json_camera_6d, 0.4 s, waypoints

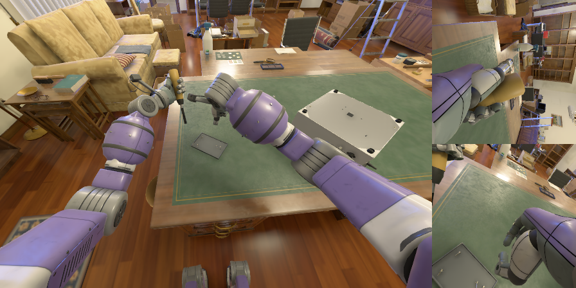R 5 -96 583, -8 61 79, 20 -77 61, 4, tips 18 33 107, 18 61 108, 7 43 74, -10 40 66. L -109 -258 564, 80 -58 13, 30 22 -93, 0, tips 66 -95 79, 21 -31 78, 5 -27 63, -11 -27 54. Base. Head -5 53. Camera 547, 0 -61 -79
{"right": {"position": [0.005, -0.096, 0.583], "rotation": [-0.977, -0.208, 0.056, 0.198, -0.766, 0.611], "gripper": 0.004, "thumb": [0.018, 0.033, 0.107], "index": [0.018, 0.061, 0.108], "middle": [0.007, 0.043, 0.074], "ring": [-0.010, 0.040, 0.066]}, "left": {"position": [-0.109, -0.258, 0.564], "rotation": [-0.512, -0.784, -0.351, 0.304, 0.217, -0.928], "gripper": 0.000, "thumb": [0.066, -0.095, 0.079], "index": [0.021, -0.031, 0.078], "middle": [0.005, -0.027, 0.063], "ring": [-0.011, -0.027, 0.054]}, "base": [0.000, 0.000, 0.000], "head": [-0.088, 0.917]}

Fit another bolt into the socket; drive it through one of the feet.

{"right": {"position": [0.009, -0.039, 0.611], "rotation": [-0.829, -0.462, 0.316, 0.558, -0.646, 0.520], "gripper": 0.005, "thumb": [0.018, 0.033, 0.107], "index": [0.018, 0.061, 0.108], "middle": [0.007, 0.044, 0.074], "ring": [-0.010, 0.040, 0.066]}, "left": {"position": [-0.123, -0.244, 0.628], "rotation": [-0.553, -0.824, -0.126, 0.244, -0.016, -0.970], "gripper": 0.000, "thumb": [0.064, -0.095, 0.080], "index": [0.021, -0.032, 0.073], "middle": [0.005, -0.029, 0.061], "ring": [-0.011, -0.029, 0.051]}, "base": [0.000, 0.000, 0.000], "head": [-0.088, 0.917]}
